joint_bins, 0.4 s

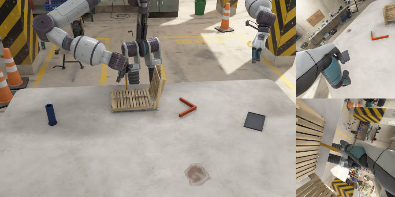R joints 26 70 -51 122 -63 84 -6, 261 -194 159, -12 88 -46, -95 -24 -20, 0, tips 86 117 97, 31 58 101, 7 49 86. L joints 68 78 -74 104 97 -44 -27, 603 418 234, 0 0 -100, -71 70 0, 16, tips 24 -33 133, 26 -84 135, 9 -55 93. Torso joints 561. Base. Camera 1711 -815 966, -75 37 -54, 44 90 0

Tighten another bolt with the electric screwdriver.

128 127 128 126 127 128 127 0 128 128 128 128 128 128 128 128 128 128 128 128 128 128 128 128 34 128 128 128 128 128 128 128 128 128 128 128 128 128
